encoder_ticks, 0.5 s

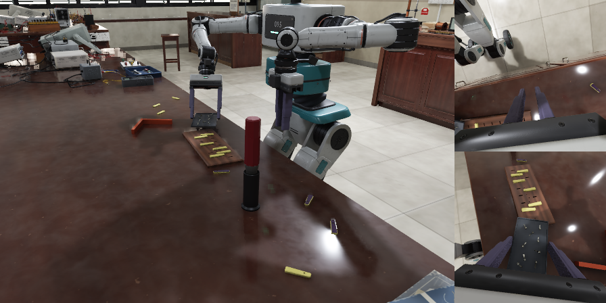R joints 88 36 -106 111 -108 46 20, 463 -18 48, 24 44 -87, 88 -48 0, 96. L joints 116 80 -117 121 -87 87 35, 361 369 118, 0 0 -100, 8 100 0, 27. Torso joints 306. Base. Camera 977 1234 489, -40 -82 -40, -90 44 0
3047,2455,842,3309,814,2572,2281,96,3367,2962,718,3422,1060,3038,2445,27,306,0,0,2048

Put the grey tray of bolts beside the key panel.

3050,2316,848,3253,871,2560,2205,86,3368,2964,718,3425,1059,3038,2446,27,306,0,0,2048
